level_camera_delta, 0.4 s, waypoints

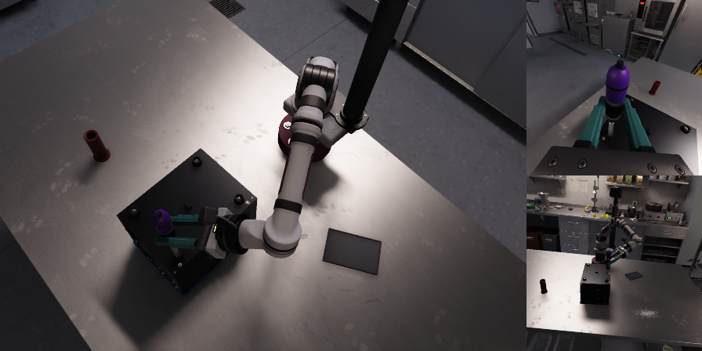R -155 748 288, -86 46 20, 23 1 97, 30. Camera 1078, 4 88 48, 100 -4 0

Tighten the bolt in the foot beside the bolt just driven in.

R502500498501500500470
